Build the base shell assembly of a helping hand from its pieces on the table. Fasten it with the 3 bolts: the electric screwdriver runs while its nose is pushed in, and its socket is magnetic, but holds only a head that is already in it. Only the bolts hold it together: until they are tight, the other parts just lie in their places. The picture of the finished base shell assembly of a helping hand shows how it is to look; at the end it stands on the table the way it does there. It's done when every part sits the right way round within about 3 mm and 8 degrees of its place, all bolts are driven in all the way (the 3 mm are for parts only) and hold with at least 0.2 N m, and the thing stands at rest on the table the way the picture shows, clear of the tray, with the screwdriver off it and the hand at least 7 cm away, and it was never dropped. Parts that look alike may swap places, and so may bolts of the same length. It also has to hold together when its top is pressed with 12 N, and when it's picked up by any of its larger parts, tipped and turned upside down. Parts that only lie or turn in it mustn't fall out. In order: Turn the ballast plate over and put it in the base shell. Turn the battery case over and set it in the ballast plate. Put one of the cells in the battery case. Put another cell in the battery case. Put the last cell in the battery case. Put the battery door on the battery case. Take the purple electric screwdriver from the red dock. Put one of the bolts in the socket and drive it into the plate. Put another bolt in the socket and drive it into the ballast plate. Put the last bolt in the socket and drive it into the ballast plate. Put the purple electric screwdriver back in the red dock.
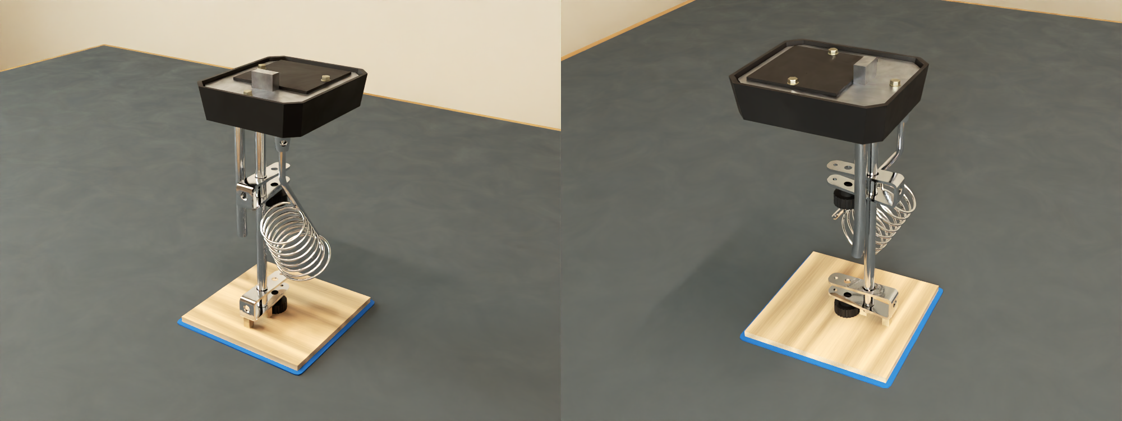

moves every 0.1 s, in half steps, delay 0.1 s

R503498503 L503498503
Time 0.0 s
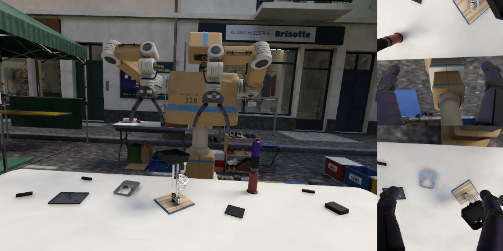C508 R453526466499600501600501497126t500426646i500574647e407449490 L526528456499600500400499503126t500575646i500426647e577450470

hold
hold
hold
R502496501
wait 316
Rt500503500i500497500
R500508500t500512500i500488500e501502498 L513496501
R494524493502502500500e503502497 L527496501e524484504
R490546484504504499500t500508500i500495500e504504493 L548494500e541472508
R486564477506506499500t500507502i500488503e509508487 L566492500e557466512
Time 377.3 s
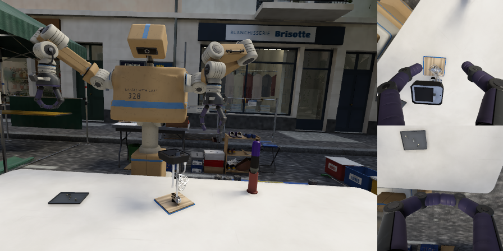C508 R357518446501600499400501501000t500495629i500505629e326438489 L526530444500600499570499429060t500542646i500466646e563445480

Lt500504501i500486503
B499504500
B498513500
Li500489501 B496524500
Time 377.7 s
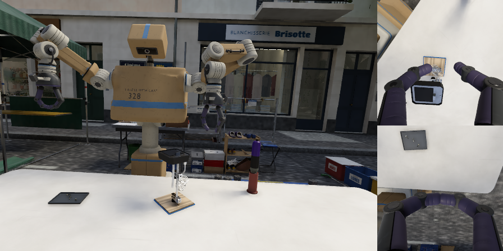C508 R358519446501600499400501501000t500495629i500505629e326438489 L526530444501600499570499429045t500534646i500473646e563445480

L509500504 B493535500
B491544500
B490550500
B490555500
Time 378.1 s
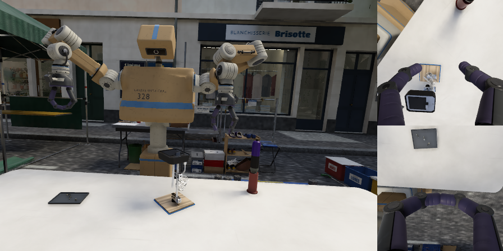C508 R373518448501600499400501501000t500495629i500505629e341438492 L541530447500600499570499429060t500538646i500462647e578446483

B490556500
B490553500
B491546500
B493538500
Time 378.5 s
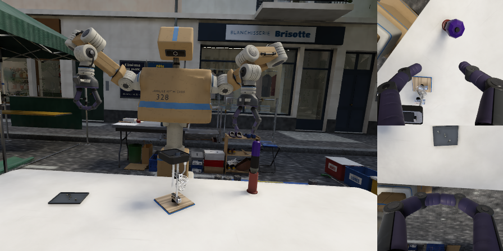C508 R397518452501600499400501501000t500495629i500505629e365438496 L565530450500600499570499429060t500538646i500462647e602445486

B495529500
B497517500
hold
hold
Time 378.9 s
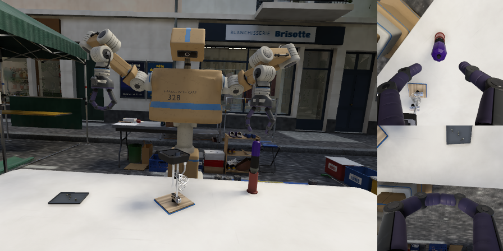C508 R410518454501600499400501501000t500495629i500505629e377438498 L578530452500600499570499429060t500539646i500462647e614445488

hold
hold
hold
hold
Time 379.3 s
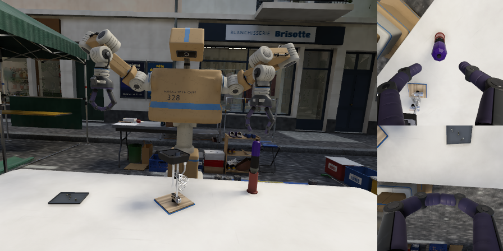C508 R409518454501600499400501501000t500495629i500505629e378438498 L578530452501600499570499429060t500539646i500462647e615446488

hold
hold
hold
hold
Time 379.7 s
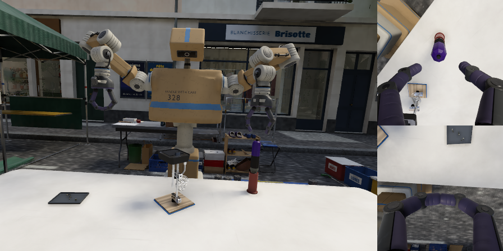C508 R409518454501600499400501501000t500495629i500505629e378438498 L578530452500600499570499429060t500539646i500462647e615445488

hold
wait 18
L500500502500496500500
L499504504500490500500
L499510504498482500500
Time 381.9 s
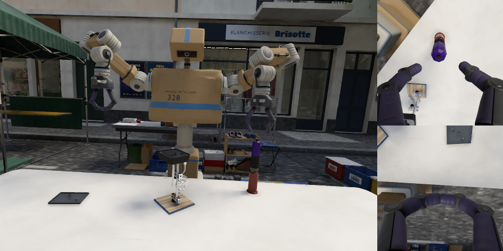C508 R409518454501600499400501501000t500495629i500505629e378438498 L578530452500600499572499430060t500539646i500462647e615446488

L500516506498476500500
L500520506498470500500
L500524506496468501500
L500534506496470501500
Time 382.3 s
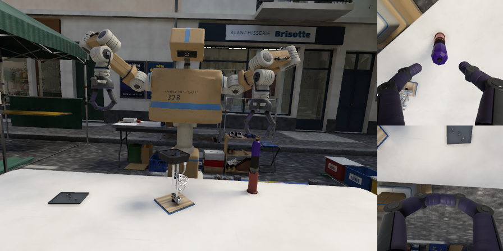C508 R409518454501600499400501501000t500495629i500505629e378438498 L577534453500600498584499446060t500539646i500462647e616448487

L500542506499476502500
L500556506500484502500
L499568504498492500500
L499572502
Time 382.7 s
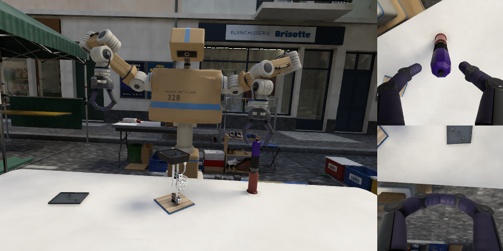C508 R409518454501600499400501501000t500495629i500505629e378438498 L577548454500600497592499460060t500539646i500462647e617456484

L500568502
L500554502
L501536504
L501518504
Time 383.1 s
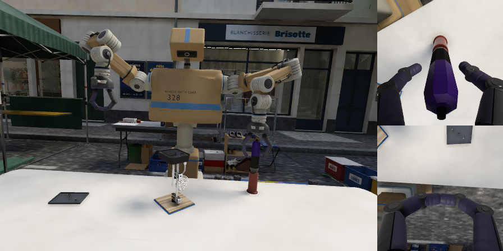C508 R409518454501600499400501501000t500495629i500505629e378438498 L577560454500600497592499460060t500539646i500462647e616462481

hold
hold
hold
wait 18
L500500502500498500500
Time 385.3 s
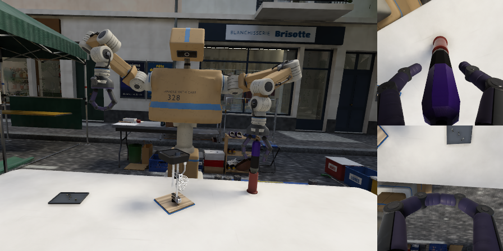C508 R409518454501600499400501501000t500495629i500505629e378438498 L577561454500600496592499460060t500539646i500462647e616464481

L500502500502498500500
L498506500e499514494
L499506502
L501506504
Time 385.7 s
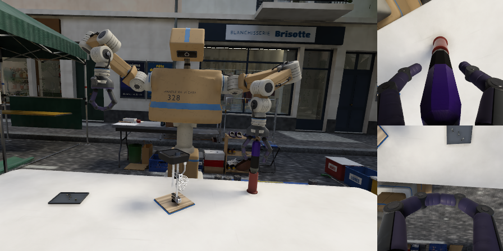C508 R409518454501600499400501501000t500495629i500505629e378438498 L577562454500600497592499461060t500539646i500462647e616465480

L500506502e502516500
L499508502
L500508502
R500498502 L500498502
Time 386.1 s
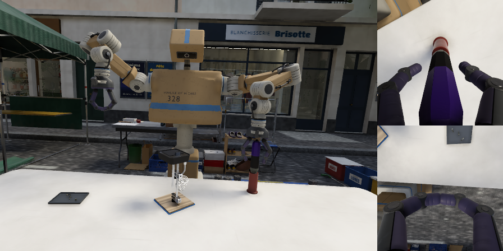C508 R409518454501600499400501501000t500495629i500505629e378439498 L577563454500600497592499461060t500539646i500462647e617468480

hold
hold
hold
hold
hold
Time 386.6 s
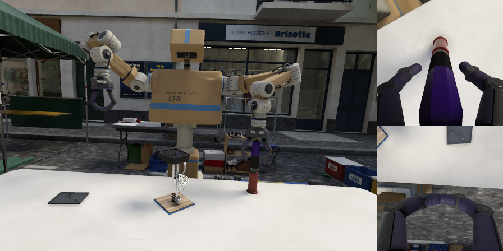C508 R409519454501600499400501501000t500495629i500505629e378439498 L577563454500600497592499461060t500539646i500462647e617468480

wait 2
Lt500495500i500505500
hold
Lt500495500i500505500
Lt500495500i500505500
Lt500495500i500505500
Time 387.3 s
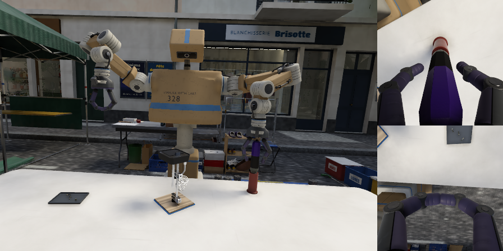C508 R409519454501600499400501501000t500495629i500505629e378439498 L577563454500600497592499461050t500534646i500467647e617468480

Lt500496499i500505499
Lt500488497i500517496
Lt500481494i500527491
Lt500501501i500498501
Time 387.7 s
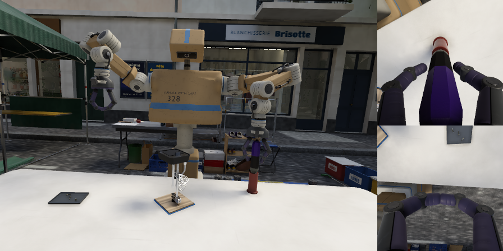C508 R409519454501600499400501501000t500495629i500505629e378439498 L577563454500600497592499461037t500527645i500474646e617468480

Lt500505502i500493502
Lt500494499i500509498
Lt500481494i500527490
Lt500472488i500539481
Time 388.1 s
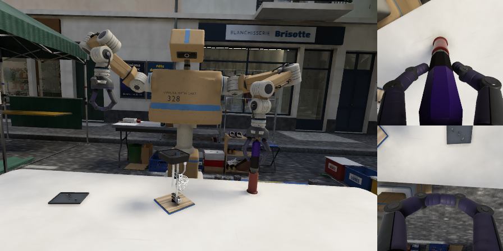C508 R409519454501600499400501501000t500495629i500505629e378439498 L577563454500600497592499461034t500526646i500475646e617468480

L501496504t500475489i500535482
Lt500474489i500536482
hold
hold
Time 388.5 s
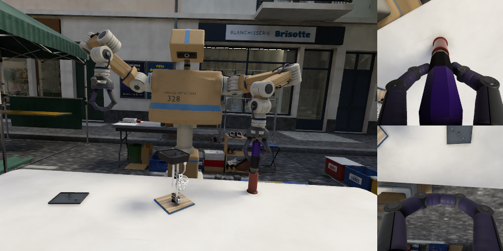C508 R409519454501600499400501501000t500495629i500505629e378439498 L577563454500600497592499461027t500523645i500479645e617468480

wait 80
R502500501 L499494502
R507510496500502500500t500499500i500499499e511496487 L500484502
R516522490500506500500t500493501i500506501 L500470502
R526540481500510500500t500489501i500511501 L500452502
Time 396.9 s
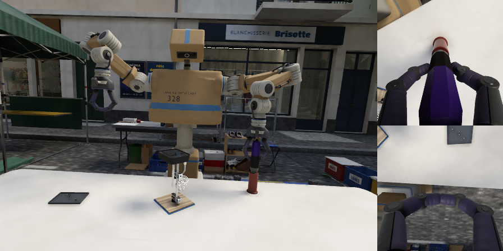C508 R410520453501600499400501501000t500494629i500505629e378439497 L577562454500600497592499461027t500523645i500479646e617467481

R536556472500514500500 L500440502
R542566464498516499500i500507501 L499428502
R548572463498518499500 L498420500
R551576464498518499500 L495416497499498502500e499454519
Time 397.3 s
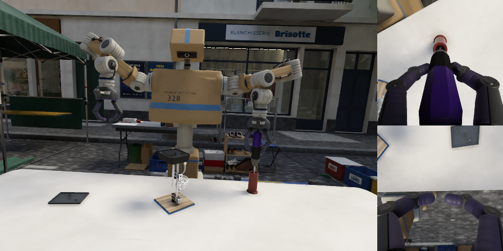C508 R419533446501600500401501513015t500484630i500515630e386445484 L578549454500600497592499461027t500523645i500479646e618460484

R550578462498518500500 L492416494498494507500e498448523
R550576462498518500500 L485420489495490514500
R550576462498520499500 L473426484493486522500
R548576461498518499500 L459448486493480531500i500537481
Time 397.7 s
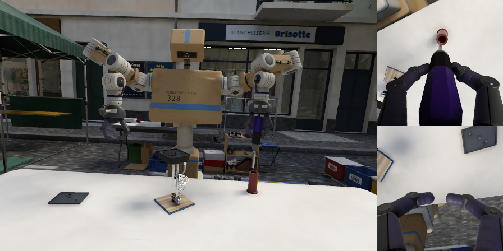C508 R428549438500600500403500525016t500483630i500516631e395453474 L576534452495600494594503465027t500523645i500479646e619453489

R546572461498518499500 L446474491490476535500
R543568466498516499500 L434504500491474537500
R538558472496514499500 L424530509493474539500i500536481
R528542479496510501500 L420544516494474543500
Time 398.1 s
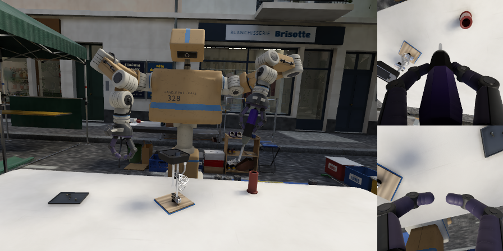C508 R439565430501600500407501537016t500483630i500516631e407466466 L564529450472595486595525480027t500523645i500479646e625457494

R517528487498508500500 L416550519495476545500
R507512496 L417550521497478544500
L415552522499478544500
L416554519501478545500e500566492
